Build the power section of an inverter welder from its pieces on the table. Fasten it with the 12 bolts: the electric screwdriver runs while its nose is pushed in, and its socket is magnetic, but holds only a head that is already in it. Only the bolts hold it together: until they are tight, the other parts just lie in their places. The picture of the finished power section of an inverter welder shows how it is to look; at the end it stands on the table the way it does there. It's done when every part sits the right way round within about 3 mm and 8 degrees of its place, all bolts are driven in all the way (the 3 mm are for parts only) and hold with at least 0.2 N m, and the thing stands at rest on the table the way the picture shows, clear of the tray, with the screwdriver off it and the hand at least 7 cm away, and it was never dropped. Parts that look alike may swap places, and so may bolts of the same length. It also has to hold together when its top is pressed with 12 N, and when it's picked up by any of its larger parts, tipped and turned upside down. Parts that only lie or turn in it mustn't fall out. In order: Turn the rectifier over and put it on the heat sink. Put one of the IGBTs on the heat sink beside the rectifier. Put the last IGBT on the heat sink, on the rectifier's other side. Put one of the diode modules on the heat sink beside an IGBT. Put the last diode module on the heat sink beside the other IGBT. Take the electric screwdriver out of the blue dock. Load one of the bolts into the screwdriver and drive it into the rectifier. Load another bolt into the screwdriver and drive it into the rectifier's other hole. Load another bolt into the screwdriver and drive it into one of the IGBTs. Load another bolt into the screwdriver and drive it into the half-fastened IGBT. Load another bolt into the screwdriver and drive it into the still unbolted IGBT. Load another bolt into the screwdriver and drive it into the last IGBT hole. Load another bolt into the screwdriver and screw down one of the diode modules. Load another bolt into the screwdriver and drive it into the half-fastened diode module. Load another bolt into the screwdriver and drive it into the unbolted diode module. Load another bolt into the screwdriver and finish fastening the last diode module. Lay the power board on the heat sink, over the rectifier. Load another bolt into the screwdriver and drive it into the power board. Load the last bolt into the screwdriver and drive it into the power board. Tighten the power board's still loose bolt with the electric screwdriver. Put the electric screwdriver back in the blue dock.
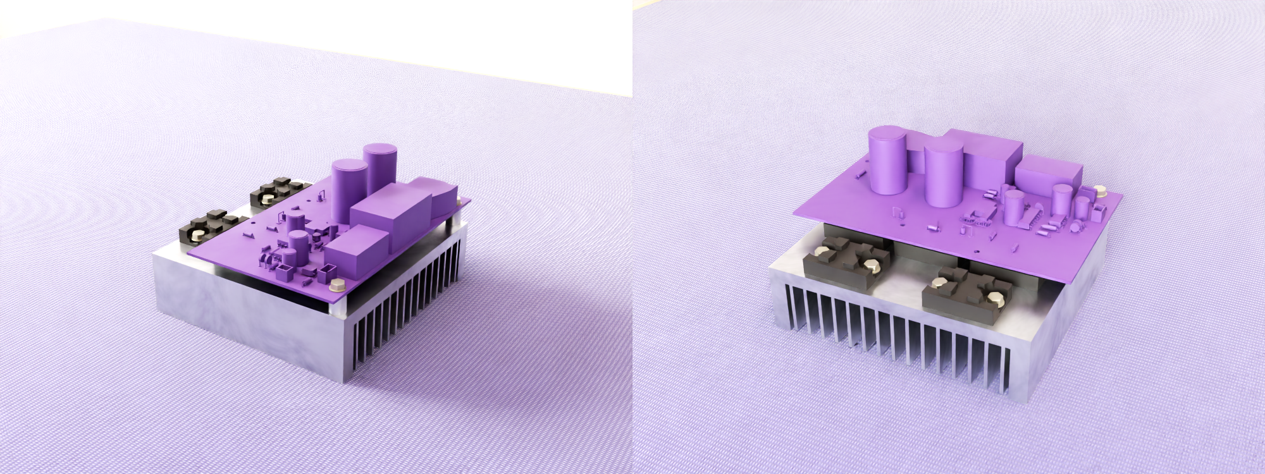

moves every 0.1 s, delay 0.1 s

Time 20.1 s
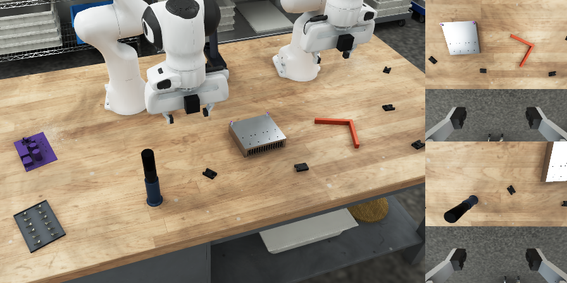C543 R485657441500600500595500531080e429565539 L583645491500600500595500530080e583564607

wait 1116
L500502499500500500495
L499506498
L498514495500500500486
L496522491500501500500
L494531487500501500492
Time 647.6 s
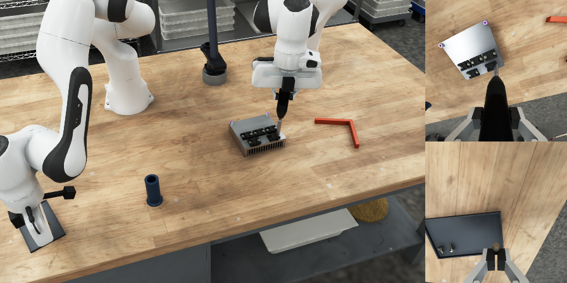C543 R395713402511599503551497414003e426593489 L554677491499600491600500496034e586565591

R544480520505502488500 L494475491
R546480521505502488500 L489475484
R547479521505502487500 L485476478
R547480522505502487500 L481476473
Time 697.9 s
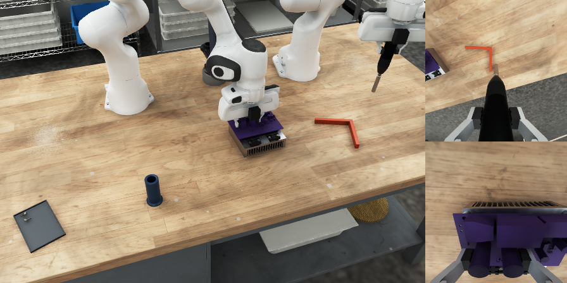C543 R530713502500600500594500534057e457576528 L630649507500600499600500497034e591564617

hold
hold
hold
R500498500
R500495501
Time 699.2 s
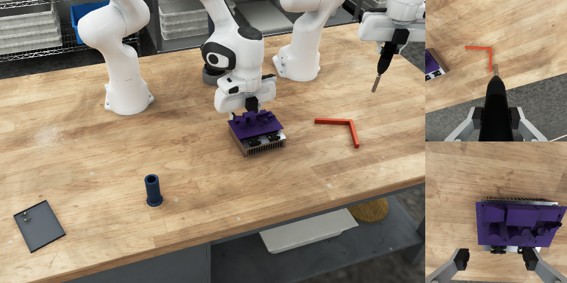C543 R525702500500600500592500540072e448570533 L630649507500600499600500497034e591564617

R463503481501487501500
R460505479501486501464
R458505478501486501500
R457503477501486501488
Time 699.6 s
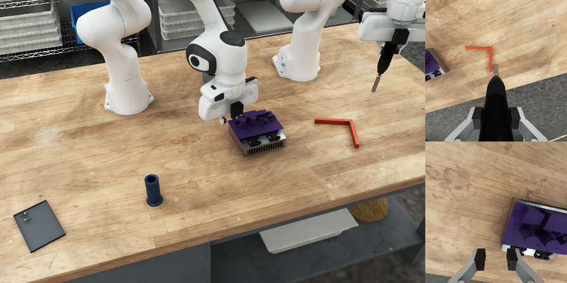C543 R508703491499600502581500558014e441568534 L630649507500600499600500497034e591564617

R456503476501485501500
R455504477501484501500
R455504477501485500500
R456504476501485500500
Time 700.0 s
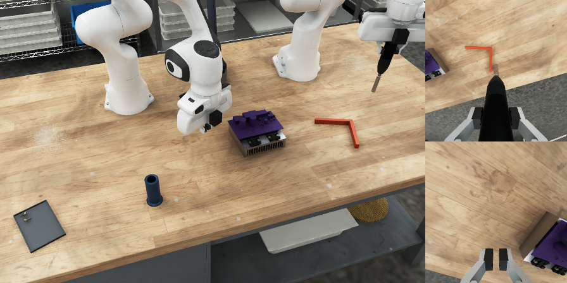C543 R490704481498600503566499575008e436567534 L630649507500600499600500497034e591564617

R456503475500485501500
R456504475500485501500
R456504476501485501500
R455505476501485501500
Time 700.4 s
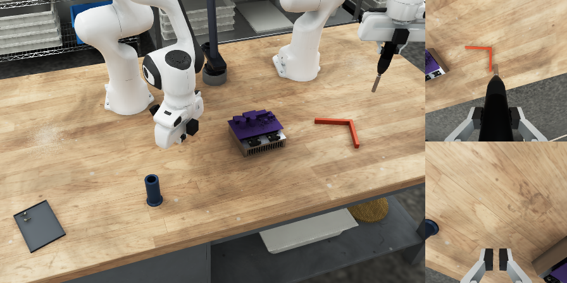C543 R472706471497600504548498588008e433567531 L630649507500600499600500497034e591564617

R456504476501485501500
R457504476501485501500
R457504477501485500500
R456505477501485500500
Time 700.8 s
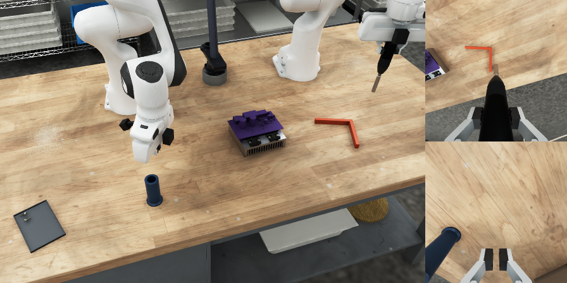C543 R453707461495600505526496596008e429568526 L630649507500600499600500497034e591564617

R456505476501485500500
R456506475501485501500
R456505475501485501500
R456504476502485500500
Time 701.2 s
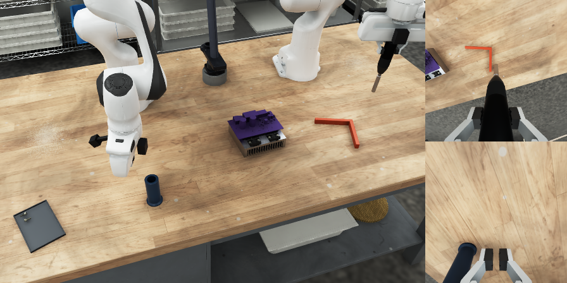C543 R435710451494600506503494600008e426570519 L630649507500600499600500497034e591564617

R457504477502485500500
R456505477501485500500
R455506476501485500500
R454505475501485500500
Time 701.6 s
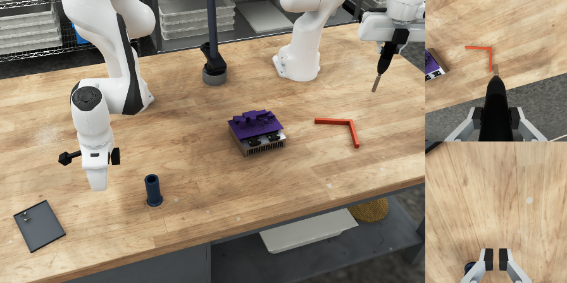C543 R419711442494600508483491598008e423573514 L630649507500600499600500497034e591564617

R456504476501485500500
R457503477501485500500
R456503476502485500500
R455504476502485500500
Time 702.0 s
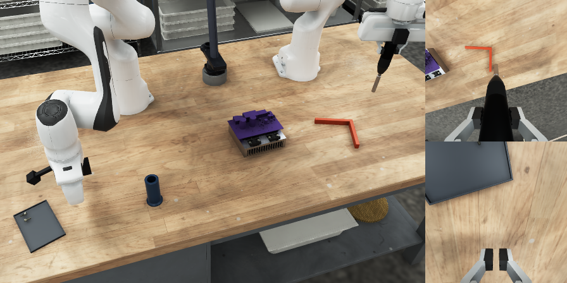C543 R400713432492599508461489592008e417577506 L630649507500600499600500497034e591564617

R456504476501485500500
R459504477501486500500
R464506480501488500500
R470510484501490499500
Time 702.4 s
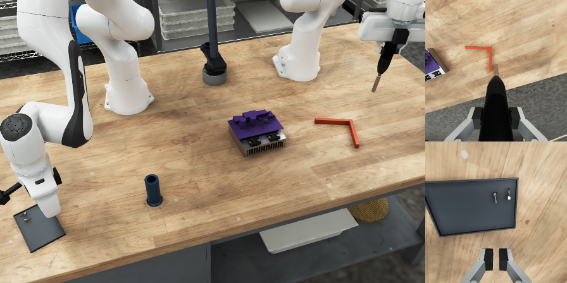C543 R380715421491599510440487579008e408585497 L630649507500600499600500497034e591564617

R479512488500492499500
R486512492500495500500
R493510497
R497508500
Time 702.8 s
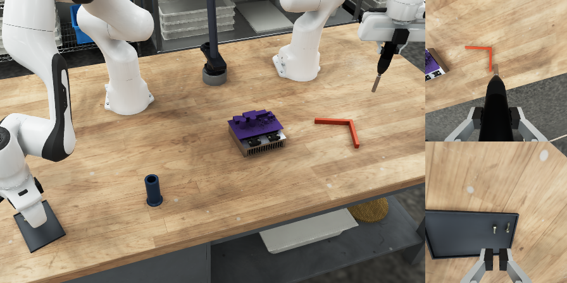C543 R372719417491599510432486572008e404590494 L630649507500600499600500497034e591564617

hold
R500501500
hold
hold
hold
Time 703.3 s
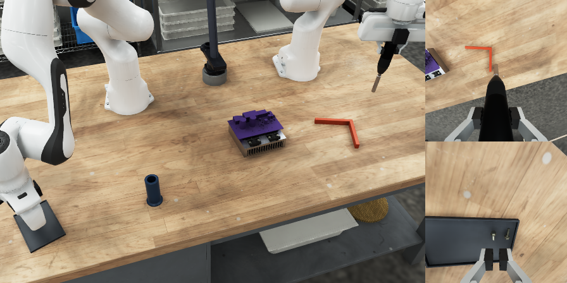C543 R372721417490599510432486572008e404591493 L630649507500600499600500497034e591564617

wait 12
R500501500
R500503500
R501507500500501500500
R501510501
R501511501500501500500
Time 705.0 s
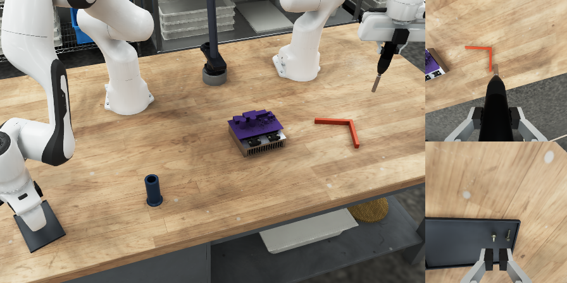C543 R372723417491599510433486573008e403592491 L630649507500600499600500497034e591564617

R500509500500501500500
R501507500
R501505500
R500503500
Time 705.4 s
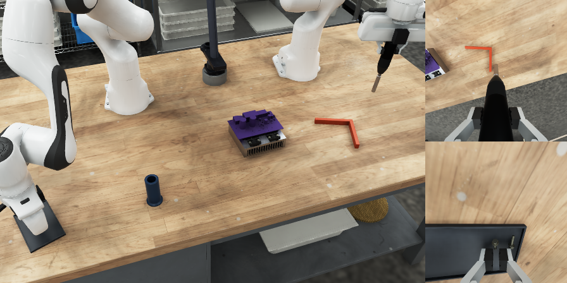C543 R372726417491599510434486574008e403594490 L630649507500600499600500497034e591564617

hold
hold
R500501499
R501501499
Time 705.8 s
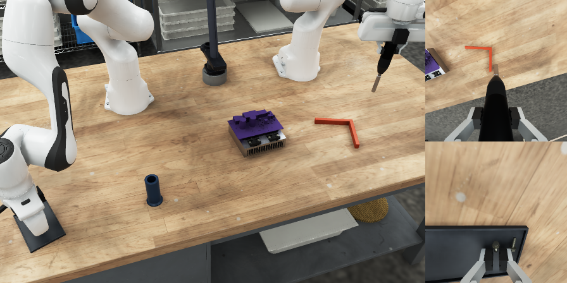C543 R372727417491599510434486574008e403594490 L630649507500600499600500497034e591564617

R502501499499500499500
R502500499497499497500
R501501499495499495500
R501501499494499494500
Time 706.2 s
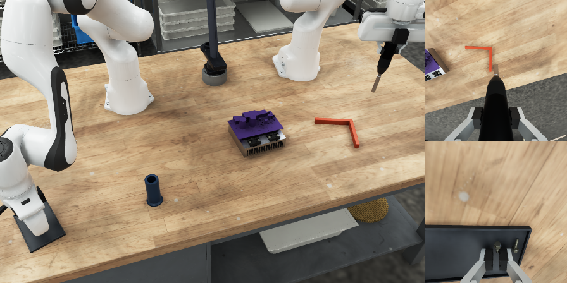C543 R373728416494600506432492573008e401594490 L630649507500600499600500497034e591564617

R500501499494499495500
R499500499495499497500
R500500500498499498500
R500500500
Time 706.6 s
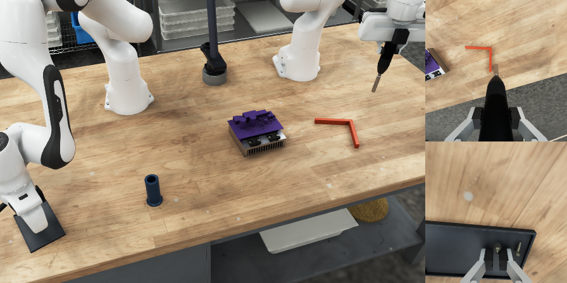C543 R373728416499600500431500573008e398594492 L630649507500600499600500497034e591564617

hold
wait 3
R500501500
hold
hold
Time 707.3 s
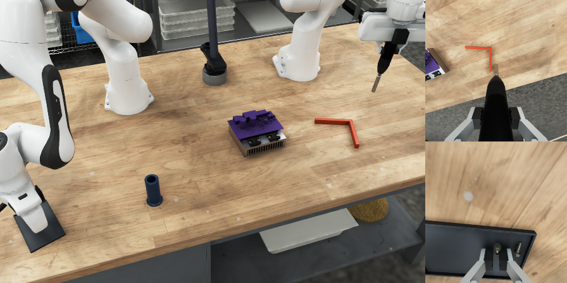C543 R373728416500600500431500572008e397594492 L630649507500600499600500497034e591564617

R500500500500500500497
hold
hold
hold
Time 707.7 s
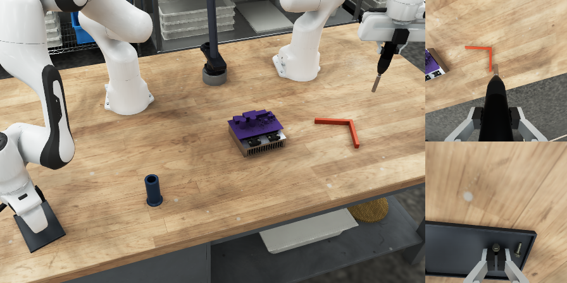C543 R373728416500600500431500572003e397594492 L630649507500600499600500497034e591564617

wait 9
R500498500
R500495500
R500491500
R500488500
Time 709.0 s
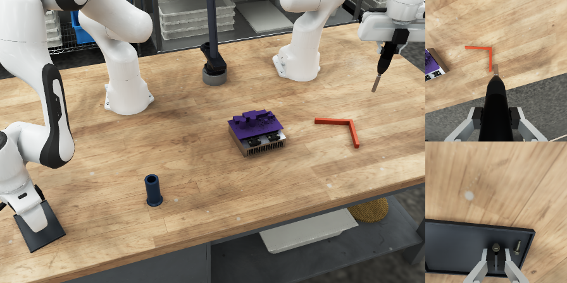C543 R373726416500600500431500572003e398593493 L630649507500600499600500497034e591564617

R500487499
R500488499
R500491500
R500494501
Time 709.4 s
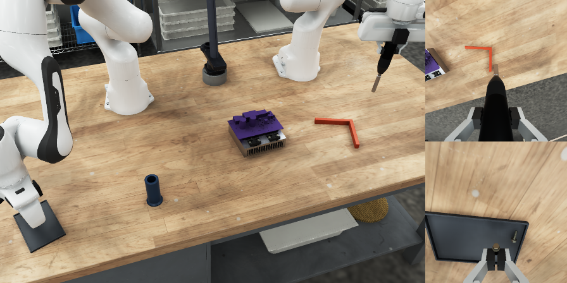C543 R373722415500600500431500572003e398591495 L630649507500600499600500497034e591564617

R500498501
hold
hold
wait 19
R501499500500501500500 L498500499
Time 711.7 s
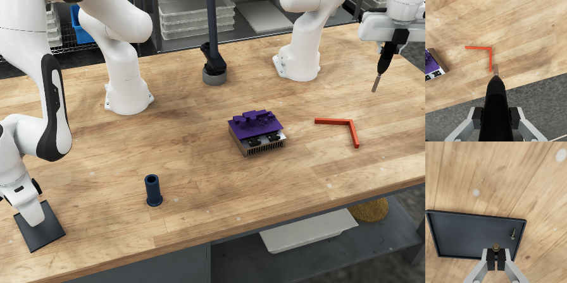C543 R373721416500600500431500572003e399590495 L630649507500600499600500497034e591564617

R504498501500504500500e506498500 L494500498
R508497502500509500500 L488500495
R514495504500515500500 L480500492
R519492506500521500500 L471501487
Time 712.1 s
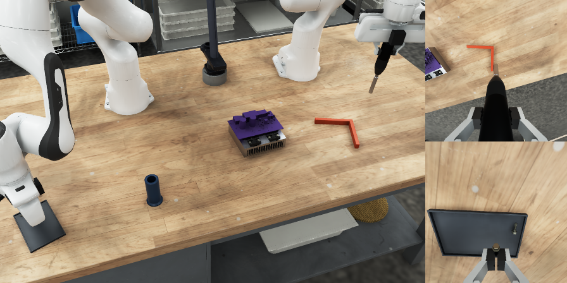C543 R376720417500600500441500581003e402588496 L625649505500600499600500497034e591564616

R526490507501527500500 L463501483499501501500
R530489508501532499500 L457501480
R532488509502534499500 L455501478498500500500
R532488510502534499500 L453501477
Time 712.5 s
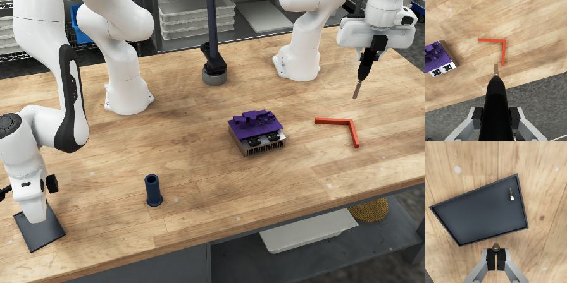C543 R386716420501600500475500597003e407584498 L610650499500600499600500496034e591564613

R533489509502534499500 L452500477498500500500
R534489509503534499500 L451500477
R535488510504534499500 L451500478498501501500
R537489512504534498500 L452500478
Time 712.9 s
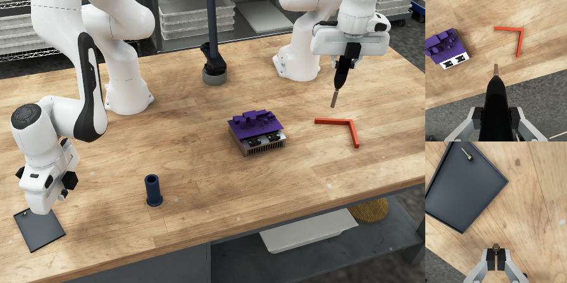C543 R402710424504600503532496595003e417578504 L588651488500600496600500497034e589564604

R538489512505533498500 L453500478
R540490512506533498500 L454501478499500500500
R540490512507533498500 L453500479498500500500
R541492512508533498500 L452500480
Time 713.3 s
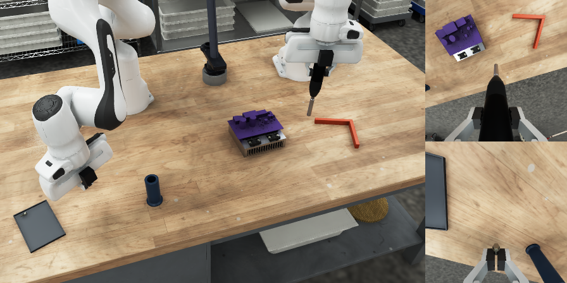C543 R418706430509599508573488567003e422575510 L568651479500600495600500497034e588565594

R543491511509533497500 L452500480498501501500
R545492513510532497500 L453501480498501501500
R545492513511531497500 L455501480
R546493513512530497500 L459503481498500500500
